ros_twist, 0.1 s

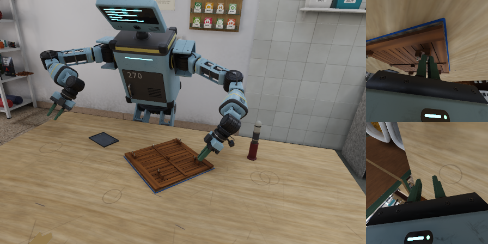R 492 -352 135, 46 -45 -77, -24 77 -59, 28. L 519 454 55, 19 -54 -82, 95 31 2, 6. Base. Camera 1441 574 646, -89 -20 -41, -24 97 4

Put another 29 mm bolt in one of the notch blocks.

right_twist: {linear: {x: 0.000, y: 0.000, z: 0.000}, angular: {x: 0.00, y: 0.00, z: 0.00}}
right_gripper: {position: 0.028}
left_twist: {linear: {x: 0.000, y: -0.002, z: -0.013}, angular: {x: 0.00, y: 0.00, z: 0.00}}
left_gripper: {position: 0.000}
cmd_vel: {linear: {x: 0.000, y: 0.000}, angular: {z: 0.00}}
